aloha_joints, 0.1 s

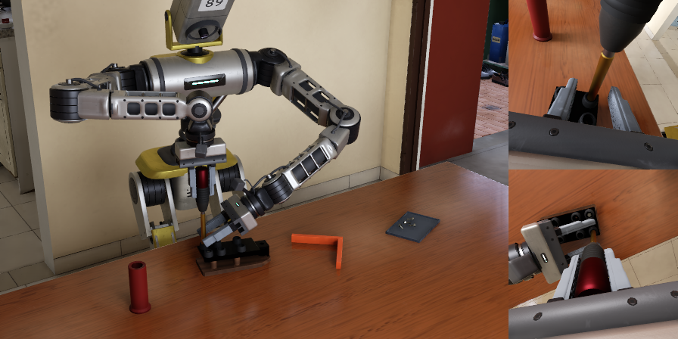R joints 101 38 -97 110 -82 87 77, 407 -126 199, 1 0 -100, -10 -99 0, 32. L joints 69 21 -99 86 -47 27 -72, 407 -121 77, -9 -88 -47, -99 11 0, 44. Torso joints 379. Base. Camera 1903 -668 916, -84 38 -39, 41 91 0
[1.209, 0.369, -1.735, 1.507, -0.825, 0.464, -1.259, 0.40, 1.771, 0.667, -1.694, 1.911, -1.427, 1.517, 1.336, 0.29, 0.379, 0.000, 0.000, 0.000]

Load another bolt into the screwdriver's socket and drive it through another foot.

[1.209, 0.368, -1.735, 1.506, -0.825, 0.466, -1.259, 0.40, 1.764, 0.668, -1.699, 1.912, -1.432, 1.509, 1.334, 0.20, 0.378, 0.000, 0.000, 0.000]
